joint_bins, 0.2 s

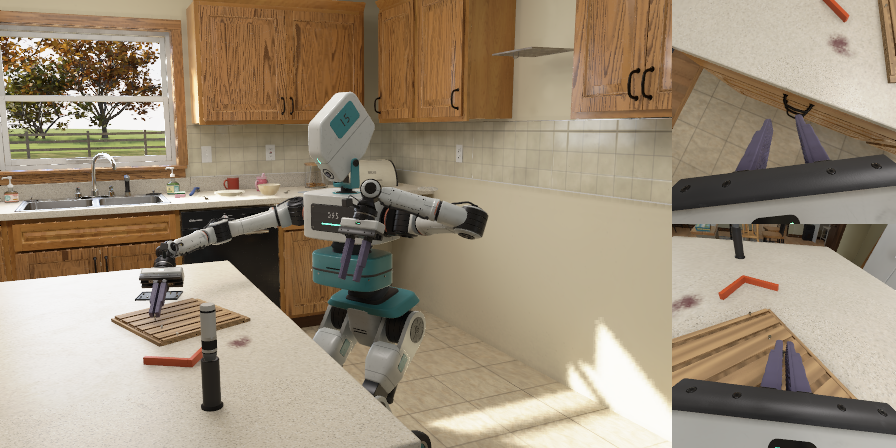R joints 71 45 -72 66 -71 38 -39, 725 -232 51, 63 55 -54, 65 -76 -1, 6. L joints 107 69 -79 131 -90 94 62, 419 268 171, 42 0 -91, 0 -100 0, 40. Torso joints 211. Base. Camera 1758 1255 594, -78 -60 -16, -61 79 -1

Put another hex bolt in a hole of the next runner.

128 124 128 123 128 128 126 0 128 128 128 128 128 128 128 79 128 128 128 128
